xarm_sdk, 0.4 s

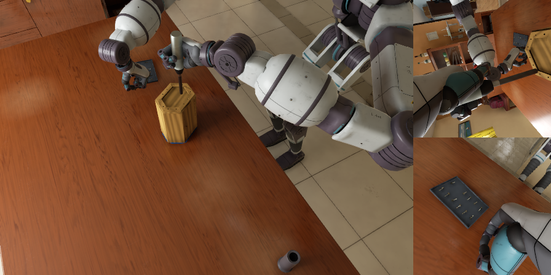R 821 -225 33, 33 -1 -94, -94 -6 -33, 0, tips 24 50 133, 28 66 135, 9 56 79. L 791 78 400, 89 -24 -39, 27 96 3, 0, tips 83 -118 97, 31 -51 97, 8 -43 81. Base. Camera 962 710 1008, -26 -49 -83, -89 46 1
right.set_servo_cartesian([820.7, -224.8, 33.3, -160.9, -1.8, -86.8])
right.set_gripper_position(0)
right.move_thumb(24.1, 50.4, 132.8)
right.move_index(28.2, 66.0, 134.6)
right.move_middle(8.8, 55.6, 79.1)
left.set_servo_cartesian([790.9, 77.6, 400.5, 175.8, 66.8, 160.5])
left.set_gripper_position(0)
left.move_thumb(83.2, -118.3, 97.4)
left.move_index(30.9, -50.6, 97.3)
left.move_middle(7.6, -43.3, 81.4)
base.move(0.0, 0.0, 0.0)

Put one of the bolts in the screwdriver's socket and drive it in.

right.set_servo_cartesian([813.9, -225.2, 71.7, -161.6, 8.4, -91.3])
right.move_thumb(24.9, 53.5, 131.2)
right.move_index(28.8, 63.0, 133.0)
right.move_middle(8.8, 55.6, 79.4)
left.set_servo_cartesian([796.4, 44.4, 418.0, 182.3, 65.5, 164.3])
left.move_thumb(82.7, -118.0, 98.3)
left.move_index(31.1, -50.5, 91.1)
left.move_middle(7.7, -47.2, 74.5)
base.move(-0.1, 0.1, 0.0)
